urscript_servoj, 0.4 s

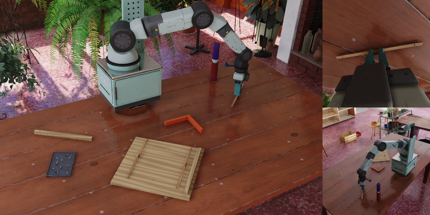R joints -68 70 9 69 -13 42 42, 177 542 27, 0 0 -100, 63 -78 1, 17. Camera 1553 -698 1068, -73 42 -54, 48 88 2
servoj([-1.1828, 1.2302, 0.1619, 1.2012, -0.2275, 0.7319, 0.7385])
rq_move(210)

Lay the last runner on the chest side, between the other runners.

servoj([-1.0843, 1.0586, 0.1612, 1.4772, -0.2399, 0.6277, 0.6812])
rq_move(255)
